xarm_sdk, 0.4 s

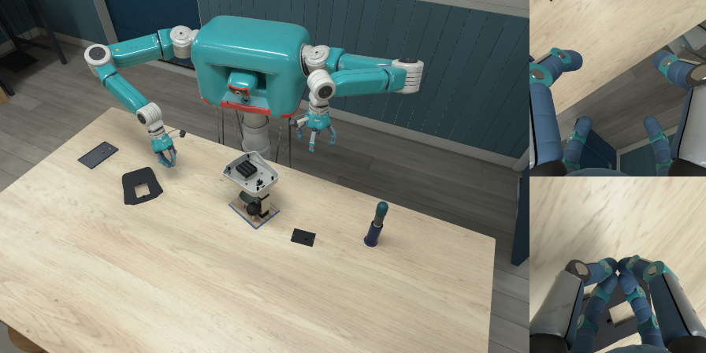R 400 -216 95, 16 27 -95, 96 -26 9, 5, tips 0 -9 124, 9 0 124, 0 9 123, -9 0 124. L 328 331 296, -1 1 -100, 0 -100 -1, 83, tips 0 48 123, 49 0 123, 0 -48 123, -49 0 123. Base. Camera 1210 449 1079, -64 -22 -74, -31 95 -1
right.set_servo_cartesian([400.4, -215.9, 95.0, 174.8, -17.4, 76.3])
right.set_gripper_position(34)
right.move_thumb(0.0, -9.2, 123.8)
right.move_index(8.8, 0.0, 123.6)
right.move_middle(0.0, 9.2, 123.3)
right.move_ring(-9.0, 0.0, 123.5)
left.set_servo_cartesian([328.3, 330.8, 296.3, -179.7, 0.5, 0.1])
left.set_gripper_position(562)
left.move_thumb(0.0, 48.4, 123.0)
left.move_index(48.6, 0.0, 123.0)
left.move_middle(0.0, -48.3, 123.0)
left.move_ring(-48.7, 0.0, 123.2)
base.move(0.0, 0.0, 0.0)

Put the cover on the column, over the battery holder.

right.set_servo_cartesian([449.1, -301.1, 95.1, 180.6, -5.2, 52.3])
right.set_gripper_position(28)
right.move_thumb(0.0, -9.3, 123.4)
right.move_index(8.6, 0.0, 123.5)
right.move_middle(0.0, 8.5, 123.2)
right.move_ring(-9.1, 0.0, 123.6)
left.set_servo_cartesian([328.3, 330.7, 296.2, -179.7, 0.5, 0.1])
left.set_gripper_position(564)
left.move_thumb(0.0, 49.1, 122.9)
left.move_index(48.3, 0.0, 122.7)
left.move_middle(0.0, -49.0, 122.9)
left.move_ring(-49.0, 0.0, 123.2)
base.move(0.1, 0.0, 0.0)
